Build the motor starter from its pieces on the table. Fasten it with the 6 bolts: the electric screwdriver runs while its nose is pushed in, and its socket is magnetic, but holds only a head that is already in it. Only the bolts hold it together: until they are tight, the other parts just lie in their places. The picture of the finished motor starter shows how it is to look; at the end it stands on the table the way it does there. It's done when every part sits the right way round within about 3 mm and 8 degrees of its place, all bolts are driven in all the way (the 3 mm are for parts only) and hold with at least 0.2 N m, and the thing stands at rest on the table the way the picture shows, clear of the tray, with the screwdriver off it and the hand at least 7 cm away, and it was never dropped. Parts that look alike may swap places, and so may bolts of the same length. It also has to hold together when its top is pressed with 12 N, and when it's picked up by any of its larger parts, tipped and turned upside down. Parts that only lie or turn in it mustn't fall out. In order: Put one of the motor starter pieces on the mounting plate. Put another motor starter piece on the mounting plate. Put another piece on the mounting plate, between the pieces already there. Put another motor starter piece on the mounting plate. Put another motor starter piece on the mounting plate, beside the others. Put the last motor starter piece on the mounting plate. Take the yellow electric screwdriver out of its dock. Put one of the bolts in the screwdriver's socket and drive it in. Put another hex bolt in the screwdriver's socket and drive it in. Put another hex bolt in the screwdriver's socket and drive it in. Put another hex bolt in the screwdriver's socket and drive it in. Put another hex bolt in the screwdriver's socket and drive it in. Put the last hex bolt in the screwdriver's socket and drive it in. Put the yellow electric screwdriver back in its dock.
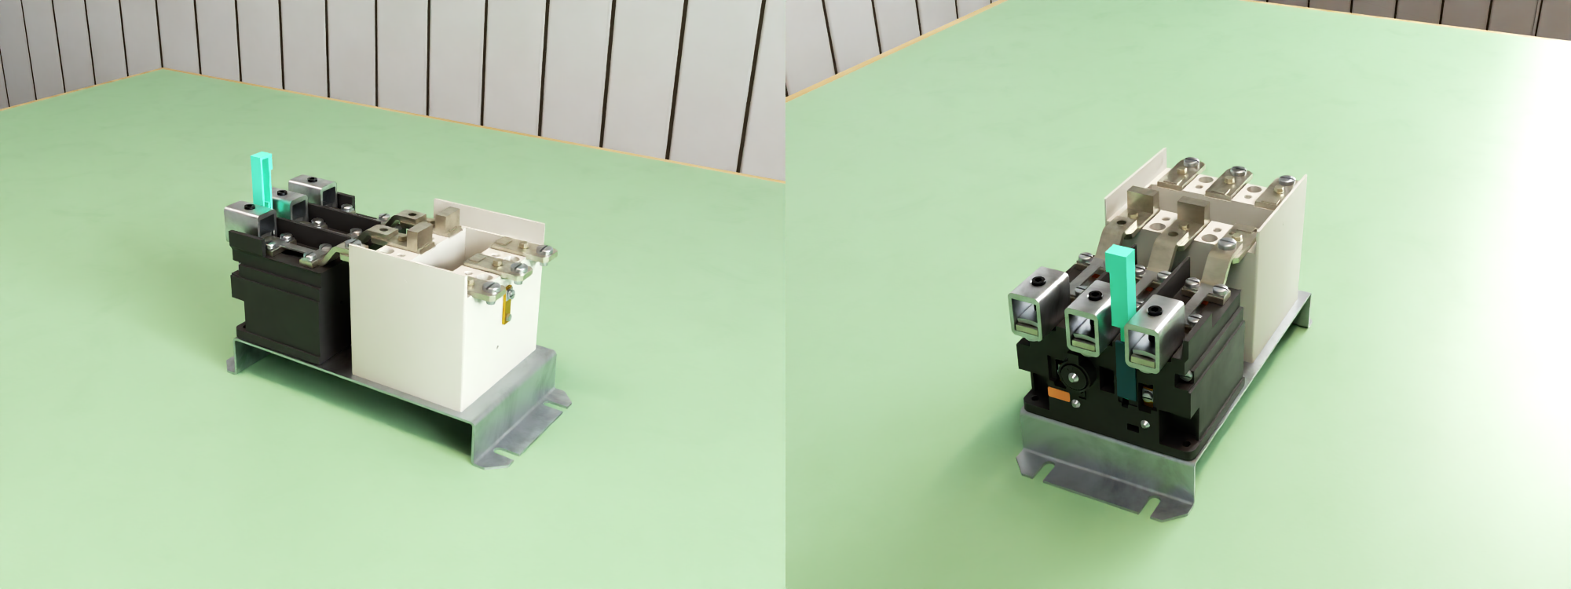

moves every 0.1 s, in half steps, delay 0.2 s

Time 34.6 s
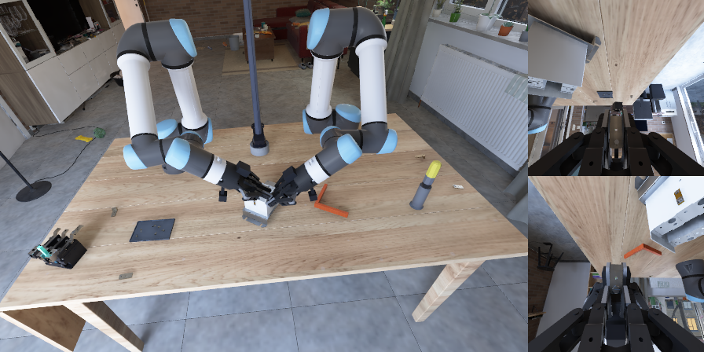C540 R498634393579561506492501600017 L500643393422562494507499400016

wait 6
L500500500500500500515
hold
hold
hold
hold
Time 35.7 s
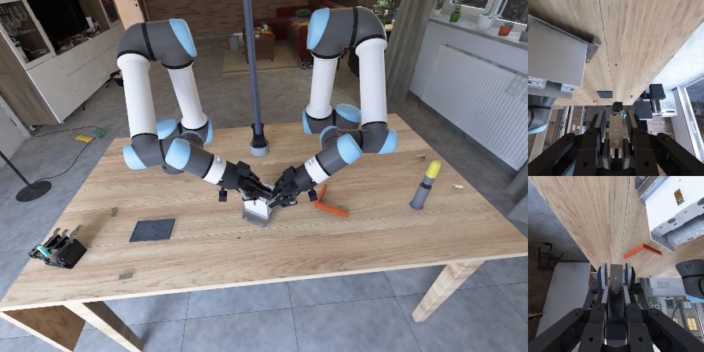C540 R498634393579561506492501600017 L500643393422562494507499400032

L504496500
L512490501
L524480502
L534472503
L536470501
L528478502
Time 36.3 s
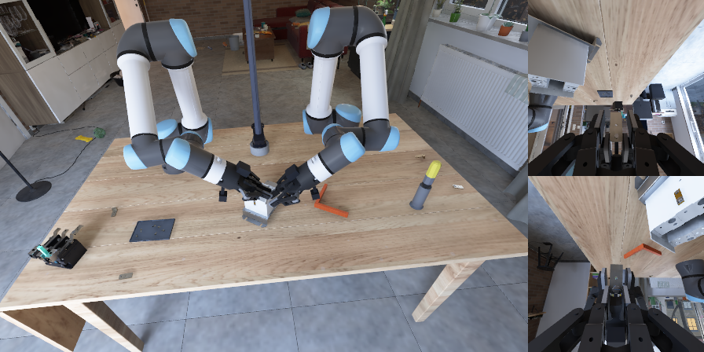C540 R498634393579561506492501600017 L503641393422562494507499400032

L516488501
hold
hold
hold
L500500500
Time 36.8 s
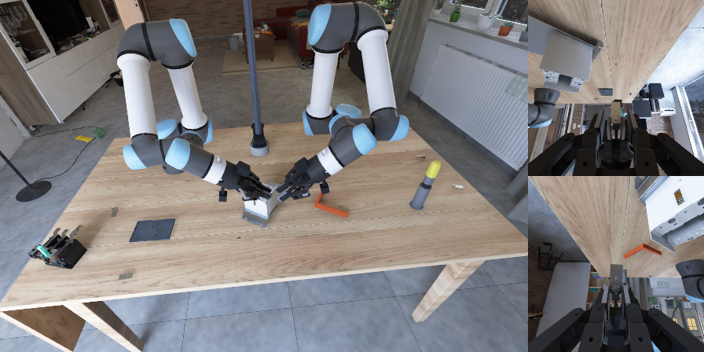C540 R498634393579561506492501600017 L509636394421562494507499400032

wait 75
R500502502504502502500 L508500499500500498506
R496502506510506505500 L520498496502498498500
R491504509519514510500 L543496491506496496500
R487510513533522517500 L569496488511492493500
R483512517542530521500 L588496483513490489500
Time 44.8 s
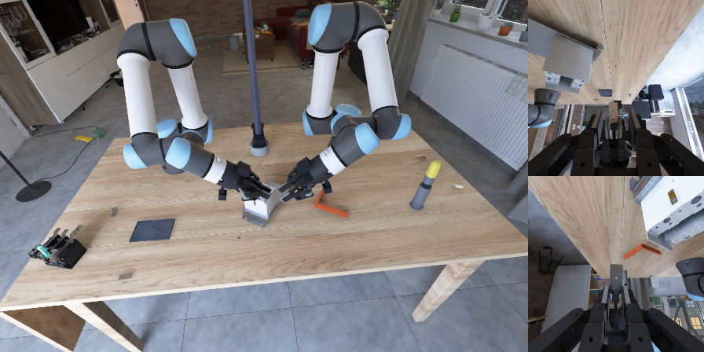C540 R497634394578563506495495600017 L512636393422563494508500400038

R478512518546536524500 L600494480513490487500
R476512518548538528500 L606494478513490487500
R478512520548540530500 L608494479515488487500
R478512520546542530500 L608494481515486487500
R478512520542542529500 L608494483513488485500
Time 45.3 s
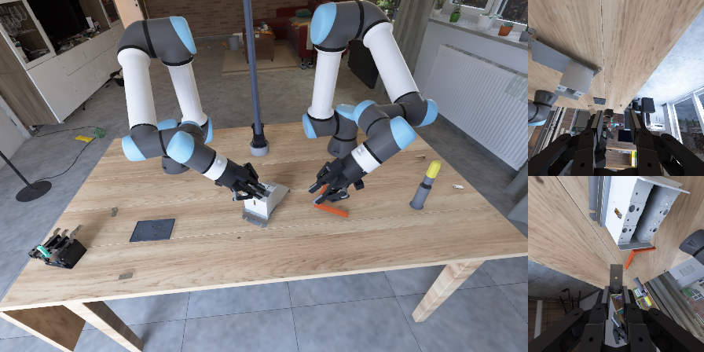C540 R492638398566574512530458586017 L537635388429570494518511402038

R478514520542544531500 L610496485513488485500
R476512520540546531500 L609498489513486485500
R476512518537546533500 L607500491513486487500
R478512518535546533500 L607500491513486487500
R478512520533548533500 L609502491513486487500
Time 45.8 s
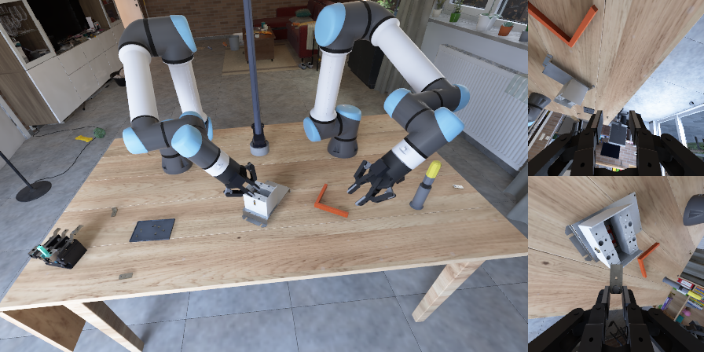C540 R486641404551584518572446543017 L566633384438579495533519407038

R478512520531550535500 L611502491511486485500
R478512520531550537500 L613502495511486485500
R478512520529550536500 L610500499511486487500
R478514518525550536500 L612500503511484487500
R480516518521548536500 L611500511511484485500
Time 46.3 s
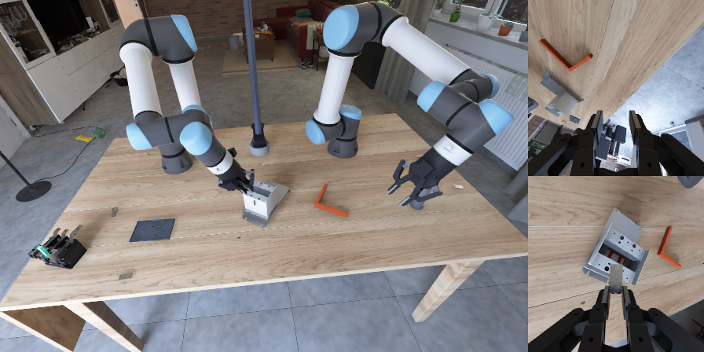C540 R480645409534590526594467489017 L596633383448585496547524415038

R485520517518538530500 L607500521509484485500
R489526511512528523500 L606502527509484487500
R494526505507518513500 L604502528509484487500
R496522502502508506500 L604502528509484487500
R498514500 L602504530509484487500
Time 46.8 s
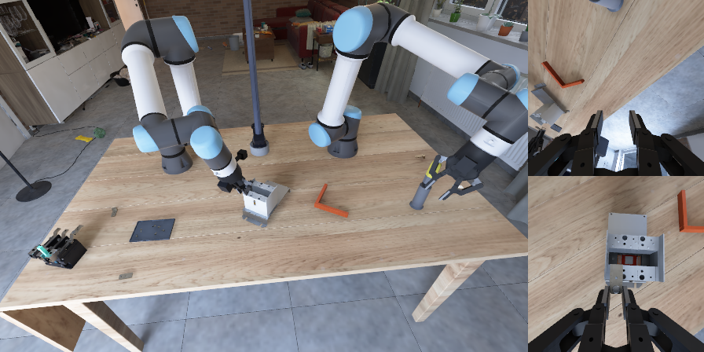C540 R476651413521593532588497452017 L625633387459591497562525426038

L604508534509482485500
L595516540507482485500
L582528549507484487500
L574542558507484487500
L569550566505482484500
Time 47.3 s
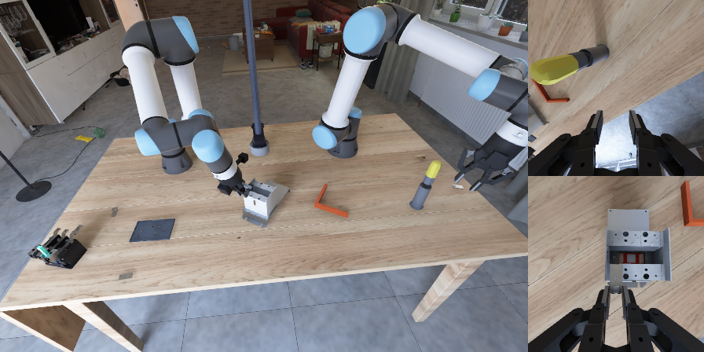C540 R475653413520593531587498450017 L652636397471596498576522438038

L563554569505482484500
L560556571505482484500
L560556571505482484500
L560556571505484484500
L562558571503482484500
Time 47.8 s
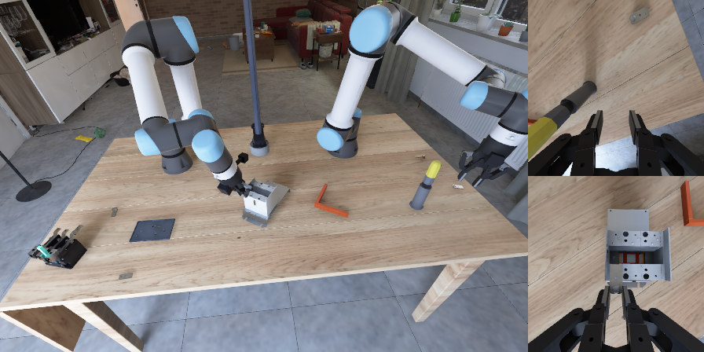C540 R475653413520593531587498450017 L670650415482598499587515453038

L562558571503482484500
L559556569503484486500
L553550562503484486500
L544542552501486488500
L529528532501492490500
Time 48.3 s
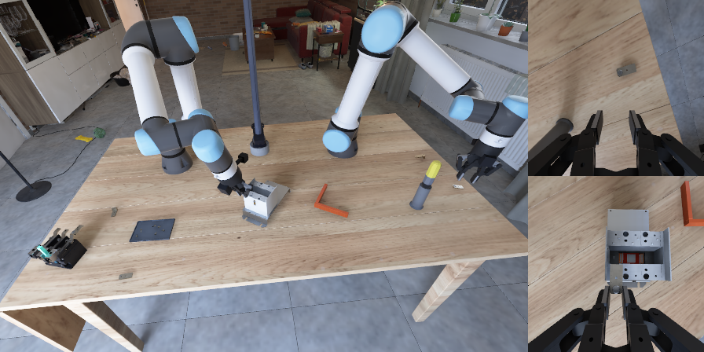C540 R475653413520593531587498450017 L686665434494600500594506468038

L516516519500496494500
L507506507
hold
hold
L500500500
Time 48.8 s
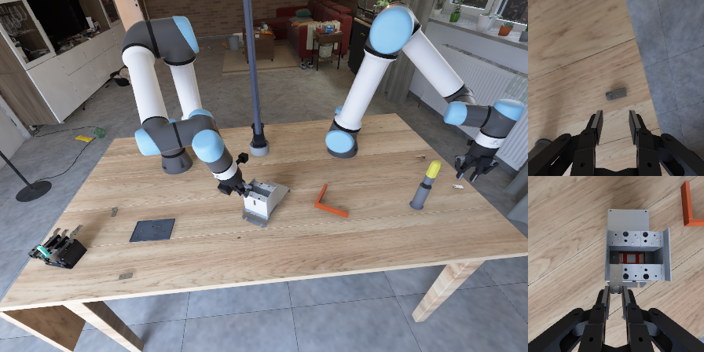C540 R475653413520593531587498450017 L692670440499600500596501473038

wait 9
R500504500502500500500
R500510502
R500516502502498500500
R502518500
R502518500
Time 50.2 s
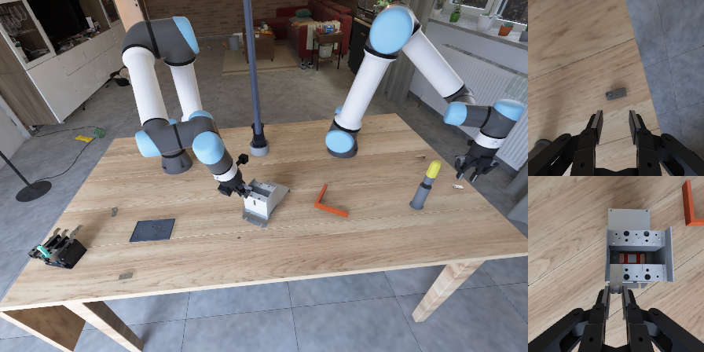C540 R475655414520593532587499451017 L692670440500600500596500473038

R502514500
R500510500
R500506500
R500504500
hold
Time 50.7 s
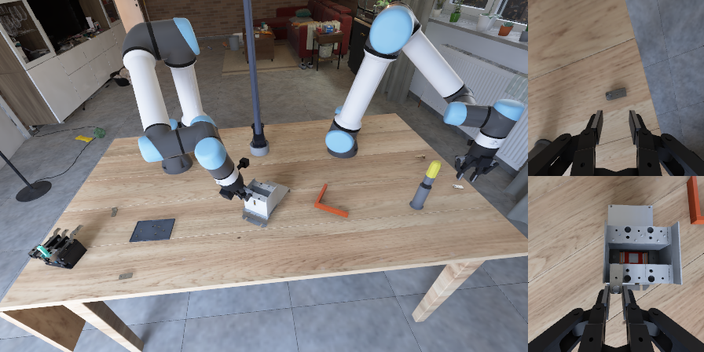C540 R476658414520592533587499451017 L692670440500600500596500473038

R500504500
hold
hold
R498504502
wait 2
R498504502502500502500
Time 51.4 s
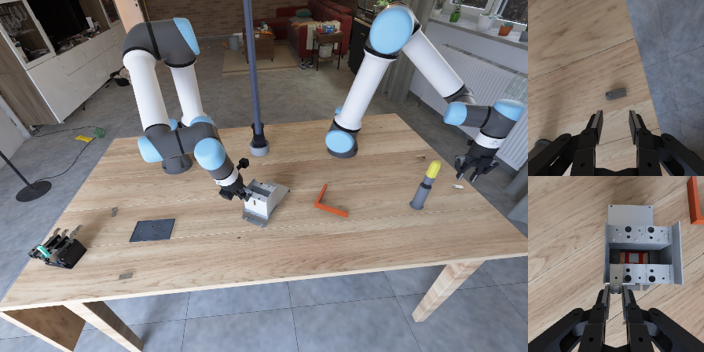C540 R475659414520592533587498451017 L692670440500600500596500473038

R500506502
R500506500
hold
R502504500
hold
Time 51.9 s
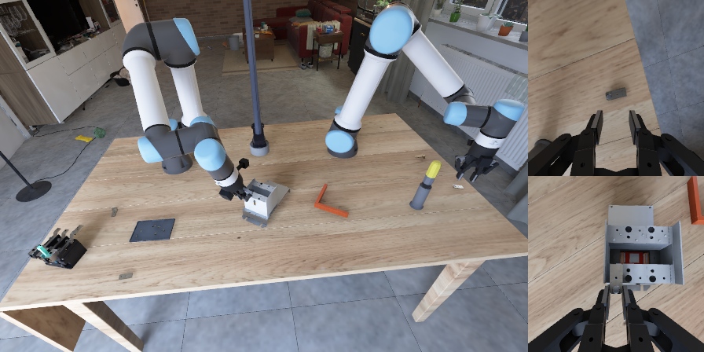C540 R475659414520592534587499451017 L692670440500600500596500473038

R500504500
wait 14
R498504502498500500514
R498504502498500500504
R500504500500500502500
R500498500
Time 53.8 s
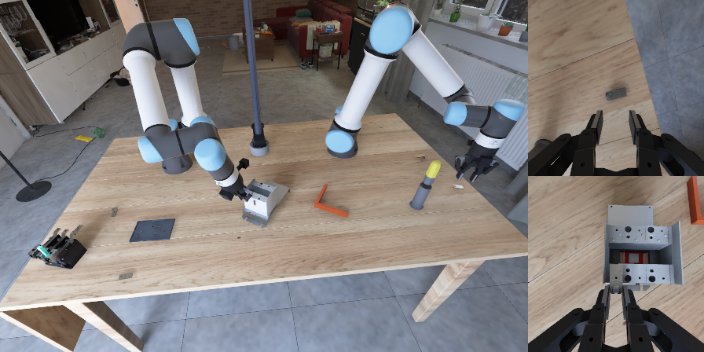C540 R475659414520592533587499451020 L692670440500600500596500473038

R500492500
R500480500
R502468500
R500464500
R500468500
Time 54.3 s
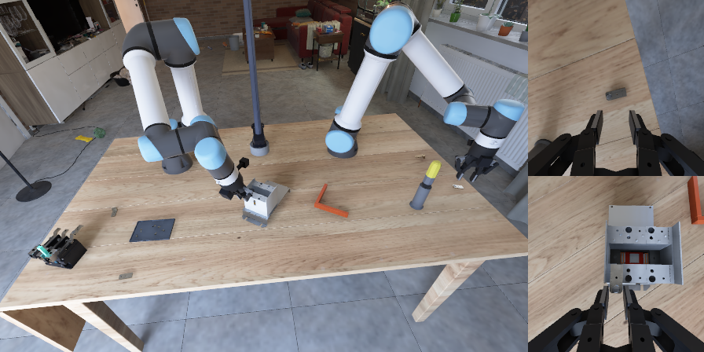C540 R475657414519592533587499451021 L692670440500600500596500473038

R500480500
R500492500
hold
hold
hold
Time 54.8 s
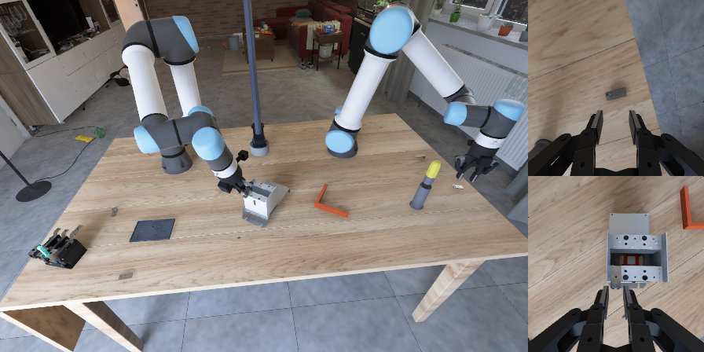C540 R475651414519592533587499451021 L692670440500600500596500473038

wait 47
L498500500500504500500
L498502502500514500500
L498504504500530500500
L496506504500546500500
L494506504500558500500
L494506505500564498500
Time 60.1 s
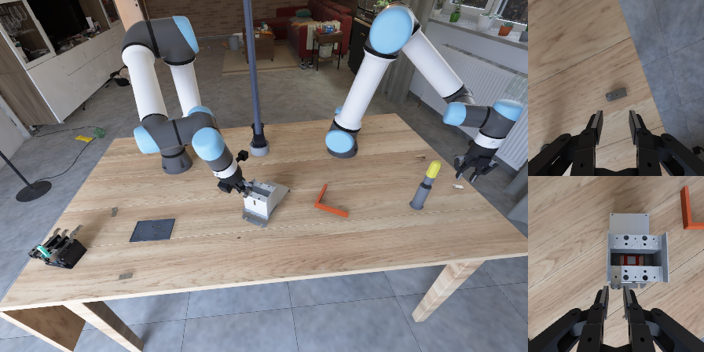C540 R475651414519592533587500451021 L692671441499600500593501462038

L495508508500566498500
L493508507500568500500
L492508505500570500500
L494508505500568500500
L493508507500566500500
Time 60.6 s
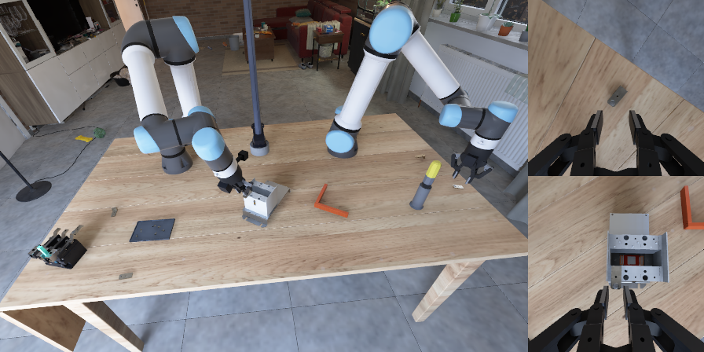C540 R475651414519592533587500451021 L690673442500600500555500417038

L493508507500562500500
L496506504500548498500
L498506502500532500500
L500502502500518500500
L500500500
